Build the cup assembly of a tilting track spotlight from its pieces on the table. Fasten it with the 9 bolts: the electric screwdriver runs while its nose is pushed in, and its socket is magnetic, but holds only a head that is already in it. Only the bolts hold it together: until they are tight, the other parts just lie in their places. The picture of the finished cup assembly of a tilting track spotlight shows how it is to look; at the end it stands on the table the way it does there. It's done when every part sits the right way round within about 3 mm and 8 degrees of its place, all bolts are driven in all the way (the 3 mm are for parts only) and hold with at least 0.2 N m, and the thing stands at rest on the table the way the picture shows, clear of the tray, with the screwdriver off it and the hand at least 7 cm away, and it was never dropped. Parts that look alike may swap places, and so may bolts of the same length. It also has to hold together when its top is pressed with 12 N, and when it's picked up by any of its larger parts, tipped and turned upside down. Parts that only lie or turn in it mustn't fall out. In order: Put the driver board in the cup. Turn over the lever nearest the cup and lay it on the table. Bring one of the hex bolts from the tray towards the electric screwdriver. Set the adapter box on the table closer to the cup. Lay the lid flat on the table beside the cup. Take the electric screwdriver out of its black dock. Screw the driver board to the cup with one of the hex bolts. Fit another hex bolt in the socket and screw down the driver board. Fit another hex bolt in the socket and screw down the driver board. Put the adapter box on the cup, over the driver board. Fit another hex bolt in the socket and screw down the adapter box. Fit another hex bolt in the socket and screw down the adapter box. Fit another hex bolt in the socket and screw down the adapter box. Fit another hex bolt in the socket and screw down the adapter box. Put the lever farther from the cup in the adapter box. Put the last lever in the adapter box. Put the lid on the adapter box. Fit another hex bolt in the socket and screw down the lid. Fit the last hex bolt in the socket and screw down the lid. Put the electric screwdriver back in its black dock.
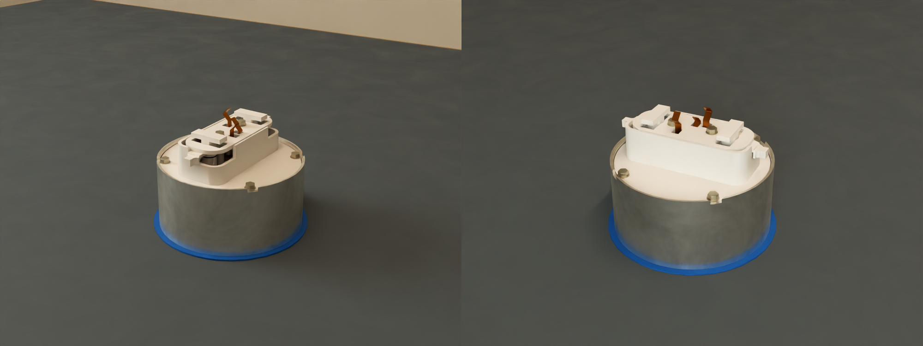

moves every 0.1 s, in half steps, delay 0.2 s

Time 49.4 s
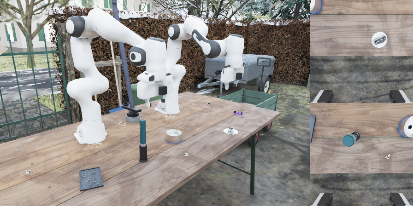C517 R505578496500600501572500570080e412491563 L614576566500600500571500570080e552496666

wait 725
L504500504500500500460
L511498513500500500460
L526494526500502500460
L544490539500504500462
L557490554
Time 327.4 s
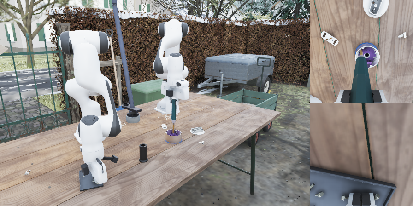C517 R438654458500600500557500418002e423509515 L532601569500600500568500427028e535493674

R516456505502488496500 L502502500
R529442510503480490500 L500504500
R543434519503468486500 L498506500
R559428526503456480500 L498508500
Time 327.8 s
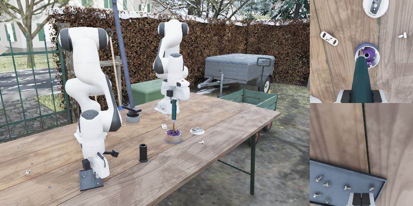C517 R442646459504600501564498423002e419504522 L532602569499600500568500427028e535493673

R570426530503448476500 L498510500
R576430533502444472500
R580434535500442470500
R578440539496442468500 L500508502
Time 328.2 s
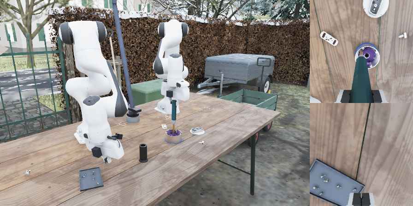C517 R456630465519598506586486452002e417497536 L532602569500600500568500427028e535493673

R576444543494440466500
R573448547490440463500 L502508500
R573450547486442463500 L502508500
R571458550484444463500
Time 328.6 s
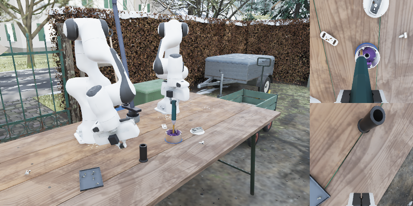C517 R472618474539591514592462494002e418494547 L532602569500600500568500427028e535493673

R569466556482444461500 L500508500
R564474560478446459500
R560478562476450458500
R556484564473452458500
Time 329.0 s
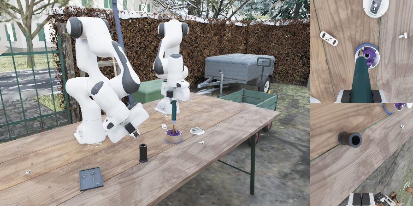C517 R487610486556580521571440537002e418492555 L532602569500600500568500427028e535493672

R554488565471454456500 L500508500
R554496567469456456500
R552504571467460454500
R548508573465462454500 L502508502
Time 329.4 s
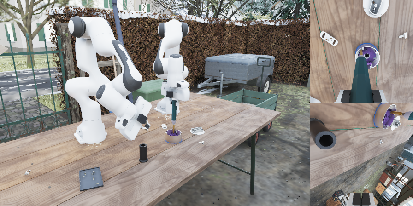C517 R498608500571565527532436570002e419492558 L532603569500600500568500427028e535493672

R544512575463466454500
R541520579461468452500
R541528581459470451500
R537534580461474454500 L500508502
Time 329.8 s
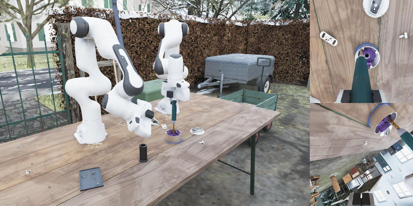C517 R508610516583547532490456589002e421493555 L532603569500600500568500427028e535493672

R535536578463478456500
R528536566468484462500
R519534551474488468500
R510522531485492481500e517520451 L500508500
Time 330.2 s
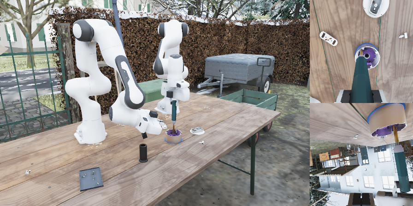C517 R516618532589528535466491594002e428496544 L532603569500600500568500427028e535493673

R503510514
R500502502500500500500
R500502500500500500500
L500508502
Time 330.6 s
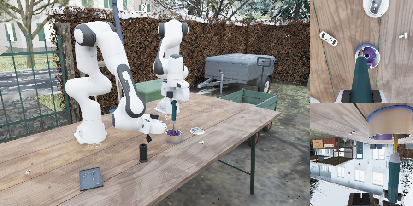C517 R517620537590523536462500593002e430499538 L532603569500600500568500427028e535493672

hold
hold
hold
hold
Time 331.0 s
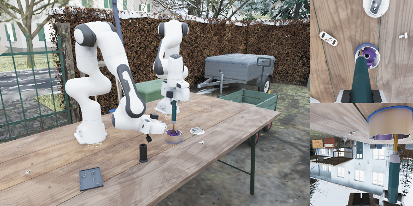C517 R517620537590523537462501593002e430499538 L532603569500600500568500427028e535493672

hold
hold
hold
L500504500
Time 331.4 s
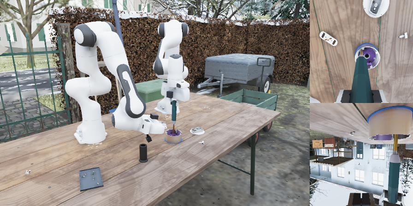C517 R517620537590523536462501593002e430499538 L532603569500600500568500427028e535493672

L502502500
L502502500
L502500502
hold
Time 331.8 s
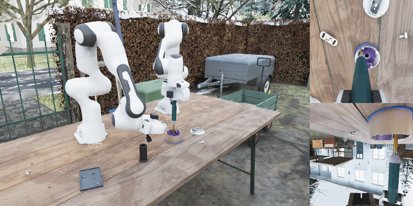C517 R517620537590523536462501593002e430499538 L532603569499600500568500427028e535493673

hold
L500504500
L500508500
hold
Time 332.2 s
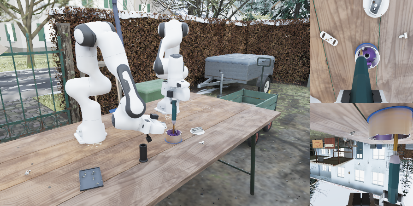C517 R517620537590523536462501593002e430499538 L532603569499600500568500427028e535493673

L500508500
L500508500
hold
L500506502
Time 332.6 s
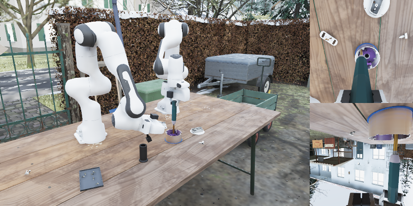C517 R517620537590523537462501593002e430499538 L532603569499600500568500427028e535493672

hold
hold
hold
hold
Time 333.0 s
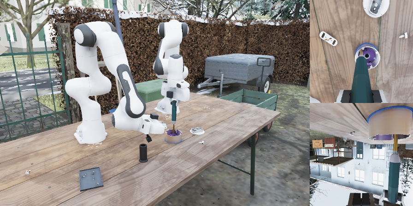C517 R517620537590523536462501593002e430499538 L532603569499600500568500427028e535493672

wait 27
L500506500500498498500
L500506500500494498500
L500502502
L500498502
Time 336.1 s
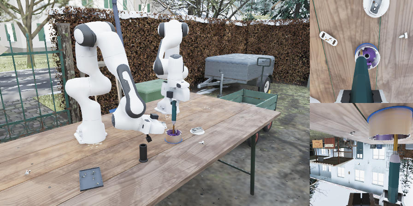C517 R517620537590523536462501593002e430499538 L532603569500600500569500428028e535493672

L500494500
L502492500
L502486500500498500500
L502482500
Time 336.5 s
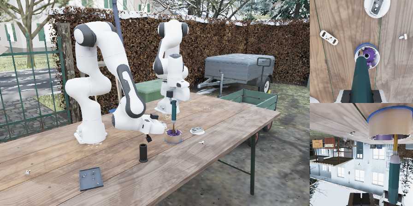C517 R517621536590523537462501593002e430499538 L532602569500600500570500428028e535493673

L500488500
hold
hold
hold
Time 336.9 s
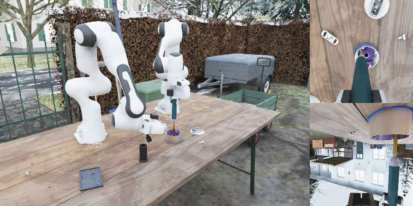C517 R517621537590523537462501593002e430499538 L532600570500600500571500429028e535493674

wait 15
L500494500
L498484500
L498472496
L496456492
L497442488
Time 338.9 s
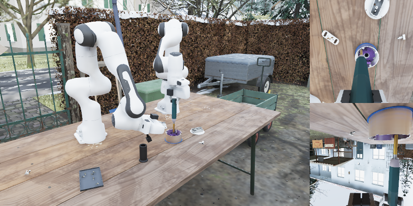C517 R517621537590523537462501593002e430499538 L532598570500600500571500429028e536492676

L491424481500496500500
L487414475500494500500
L484408467498494500500
L480412459498494500500
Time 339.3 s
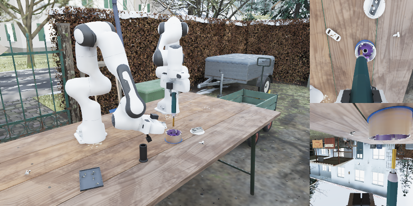C517 R517621536590523537462501593002e430499537 L530585566500600500572500430028e535492679

L473424448498494500500
L464442438500494498500
L458464427
L459480421
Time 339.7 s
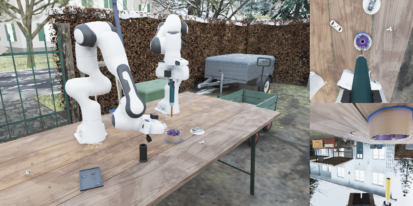C517 R517620536590523536462501593002e430499538 L525568557500600499575499434028e534493673

L460494425
L464500438
L475504456
L484506473
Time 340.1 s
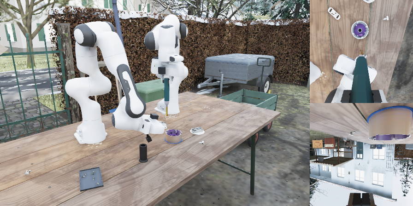C517 R517621537590523536462501593002e430499538 L517564541501600500576499435028e532498658

L493504488
L496500496
hold
hold
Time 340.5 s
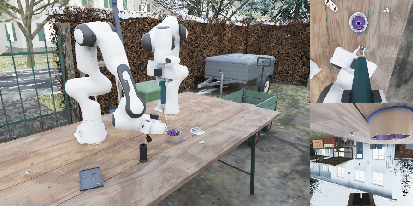C517 R517620536590523536462501593002e430499538 L514565536501600499576499435028e531500654

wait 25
L502500500500506500500
L504502502500514500500
L506504502500524500500
L506504502500530502500
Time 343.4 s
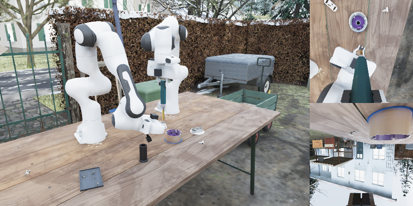C517 R517621536590523537462501593002e430499538 L514565536501600499573499432028e531499654

L508504504500532500500
L508504504500530500500
L506504502500528500500
L506506502500526500500
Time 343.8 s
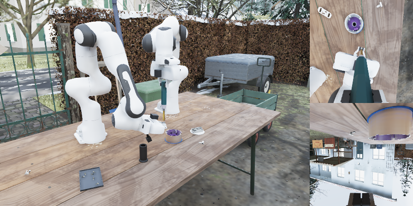C517 R517621537590523536462501593002e430499538 L515567536500600499556499417028e532499655

R500498500 L504506502500518500500
L502506502500508500500
L500504500
L498502500
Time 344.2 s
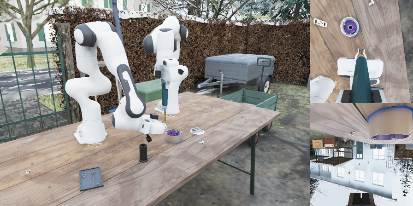C517 R517620536590523536462501593002e430499538 L516568537500600499542499409028e532499655

L498502500
L498502502
L500504500500502500500
L502504500
